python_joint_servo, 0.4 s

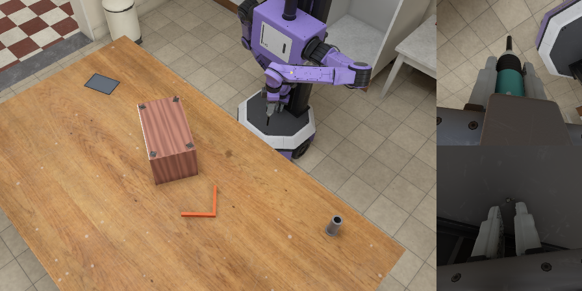R joints -18 15 100 87 -39 85 32, -2 8 284, -2 -2 -100, 48 -88 1, 18. L joints 143 59 52 117 -30 -107 39, 429 252 823, 0 0 -100, -68 -73 0, 31. Torso joints 491. Base. Camera 1374 949 2122, -39 -43 -81, -74 67 0
right.servo_j([-0.314, 0.261, 1.746, 1.527, -0.689, 1.480, 0.550])
right.gripper.move(0.018)
left.servo_j([2.491, 1.038, 0.912, 2.036, -0.519, -1.870, 0.688])
left.gripper.move(0.031)
torso.move(0.491)
base.move(0.000, 0.000, 0.000)

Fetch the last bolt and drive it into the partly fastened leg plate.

right.servo_j([-0.314, 0.262, 1.747, 1.527, -0.689, 1.479, 0.550])
left.servo_j([2.493, 1.038, 0.912, 2.036, -0.517, -1.872, 0.689])
left.gripper.move(0.000)
